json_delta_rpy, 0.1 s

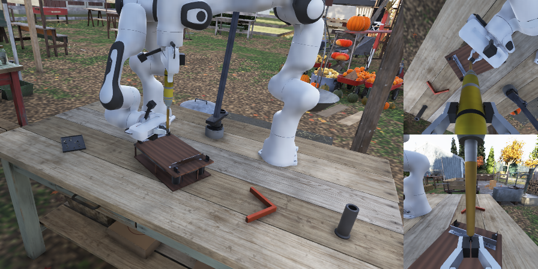R 437 -31 182, 0 100 0, 100 0 1, 2. L 436 -20 398, 0 1 -100, -75 -66 0, 34. Camera 1263 511 648, -82 -38 -43, -45 89 8

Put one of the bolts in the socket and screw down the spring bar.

{"right": {"position": {"x": 0.4, "y": -0.2, "z": 1.4}, "grip": 0.00}, "left": {"grip": 0.00}}
